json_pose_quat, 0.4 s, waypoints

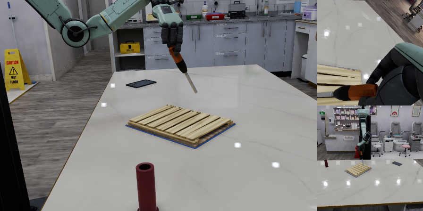R 663 117 272, 0 0 -100, 50 -86 0, 12, tips 20 35 148, 21 78 150, 9 54 76, -13 51 68. Base. Camera 870 -999 445, -23 92 -32, 97 22 -5
{"arm": {"position": [0.663, 0.117, 0.272], "rotation": [0.001, -0.966, -0.260, -0.001], "gripper": 0.012, "thumb": [0.020, 0.035, 0.148], "index": [0.021, 0.078, 0.150], "middle": [0.009, 0.054, 0.076], "ring": [-0.013, 0.051, 0.068]}, "base": [0.000, 0.000, 0.000]}

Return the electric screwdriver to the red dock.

{"arm": {"position": [0.663, 0.116, 0.273], "rotation": [0.002, -0.944, -0.330, -0.001], "gripper": 0.000, "thumb": [0.022, 0.049, 0.144], "index": [0.023, 0.064, 0.146], "ring": [-0.013, 0.052, 0.068]}}
